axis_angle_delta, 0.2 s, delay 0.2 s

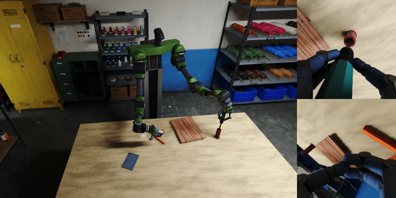R 649 -270 891, 9 70 -71, -65 -50 -57, 0, tips 0 -4 129, 12 4 130, -12 3 130. L 797 252 993, -8 -7 -99, 76 64 -11, 18, tips 0 16 143, 12 -19 147, -12 -19 147. Base. Camera 1561 -803 2000, -75 34 -57, 42 91 -1

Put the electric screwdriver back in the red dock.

right position: 0.0 0.0 0.0; rotation: 0.71 -0.71 0.03 0.1; gripper: 0.0; thumb: 0.0 0.0 -0.1; index: 0.0 -0.1 0.0; middle: 0.0 0.0 0.0
left position: 0.1 0.0 -6.0; rotation: -0.05 -0.89 -0.45 0.1; gripper: 0.3; thumb: 0.0 -2.4 -1.2; index: 0.0 2.1 -0.8; middle: 0.0 2.0 -0.7
base: 0.0 0.0 0.0
